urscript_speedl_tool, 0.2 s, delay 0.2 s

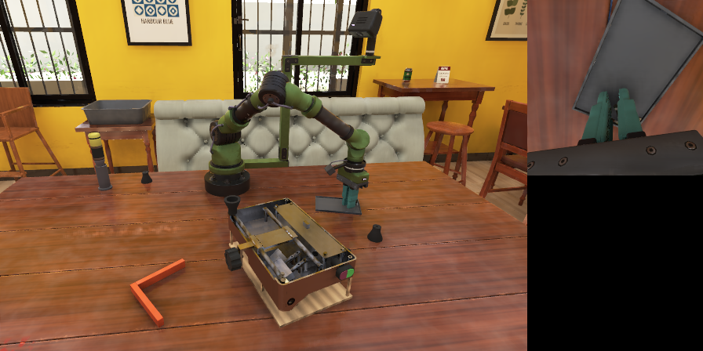R 291 518 921, 0 100 0, -48 0 88, 13. Camera 535, 0 42 91, 100 -1 0

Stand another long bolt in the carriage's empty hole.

speedl(in_tool([0.004, -0.003, 0.002, 0.00, 0.00, 0.00]), a=5)
rq_move(254)
